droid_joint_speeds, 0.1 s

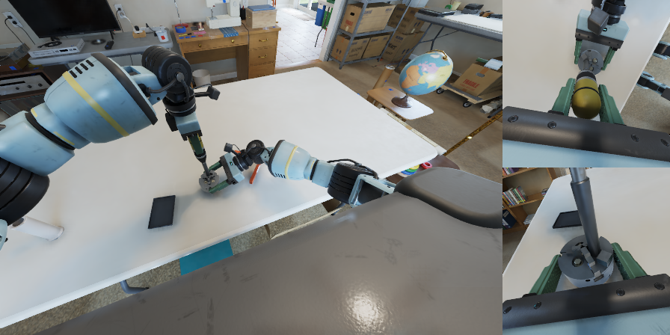R joints 70 22 -64 65 -58 53 -88, 538 5 44, -4 93 -38, 100 4 0, 75. L joints 110 8 -81 72 -96 96 -24, 553 5 221, 0 -2 -100, -100 -5 0, 35. Torso joints 435. Base. Head -20 53. Camera 167 -25 577, 56 -21 -80, -34 -94 0

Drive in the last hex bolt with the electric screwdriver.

[0.00, 0.00, 0.00, 0.00, 0.00, 0.00, 0.00, 0.41, -0.02, -0.01, -0.01, -0.01, -0.01, -0.02, 0.01, 0.99, 0.000, 0.000, 0.000, 0.00, 0.00, 0.00]
